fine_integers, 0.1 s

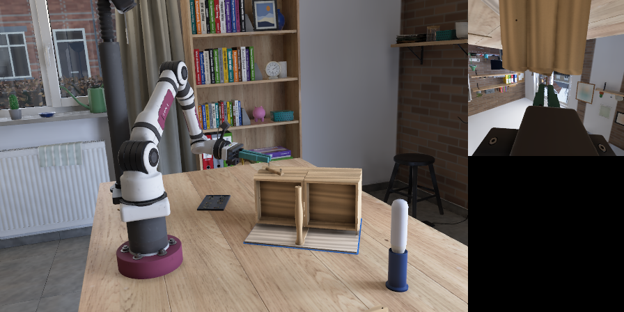R 388 153 206, 74 -66 -14, 67 74 5, 6. Camera -18 -1036 523, 24 94 -23, 96 -26 -6
38761,15251,20570,6549,16113,-5019,609

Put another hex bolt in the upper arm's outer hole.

38736,15241,20364,6557,16123,-5029,9
